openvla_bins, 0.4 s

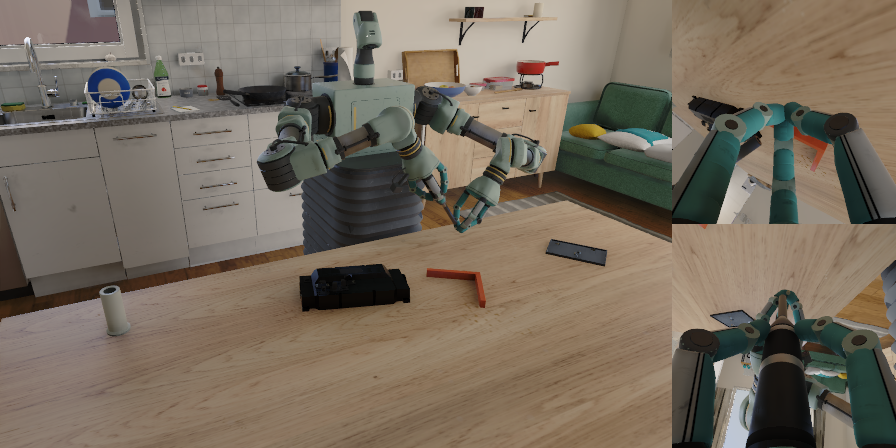R 261 -76 1226, 53 65 55, -17 -55 82, 24, tips 0 -21 146, 17 8 145, -17 8 145. L 342 8 1311, -52 84 12, 75 39 54, 0, tips 0 7 147, 4 -3 146, -4 -3 146. Base. Camera 625, -1 -91 -41

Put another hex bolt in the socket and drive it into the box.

132 128 136 133 133 133 16 128 128 128 128 128 128 128 128 128 128 128 128 128 128 128 25 128 128 128 128 128 128 128 128 128 128 128 128
